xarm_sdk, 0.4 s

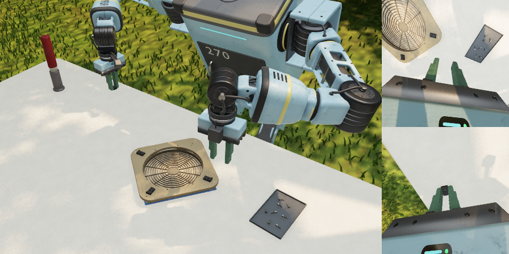R 281 -426 62, 0 0 -100, 99 -13 0, 15. L 501 208 172, 1 0 -100, -11 99 0, 31. Base. Camera 1143 594 837, -64 -48 -61, -59 81 -2
right.set_servo_cartesian([281.0, -425.8, 61.8, 180.0, -0.1, 82.3])
right.set_gripper_position(116)
left.set_servo_cartesian([501.1, 207.7, 172.0, 179.9, 0.5, -173.8])
left.set_gripper_position(240)
base.move(0.0, 0.0, 0.0)

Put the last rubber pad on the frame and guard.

right.set_servo_cartesian([281.0, -426.0, 61.8, 180.0, 0.0, 82.3])
right.set_gripper_position(1)
left.set_servo_cartesian([501.5, 226.0, 177.9, 179.7, 0.4, -173.7])
